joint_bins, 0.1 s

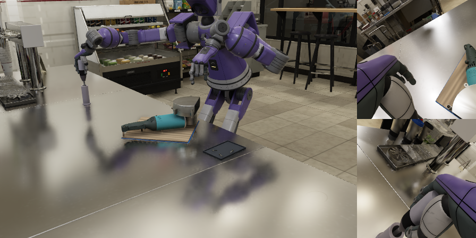R joints 101 66 -63 78 42 -97 87, 536 -559 193, 1 -3 -100, 12 -99 3, 29, tips 15 22 124, 24 66 125, 6 67 126, -10 43 56. L joints 83 58 -33 118 59 -91 40, 524 251 250, 1 -4 -100, -100 4 -1, 47, tips 15 -5 123, 15 -90 125, 7 -43 74, -10 -40 66. Torso joints 386. Base. Camera 1616 1043 572, -72 -60 -34, -63 77 -2

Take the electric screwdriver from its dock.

137 126 132 127 126 119 121 38 128 128 128 128 128 128 128 128 128 128 128 128 122 130 130 123 120 132 140 93 128 125 124 128 132 122 128 128 128 128 128 128 128 128 128 128
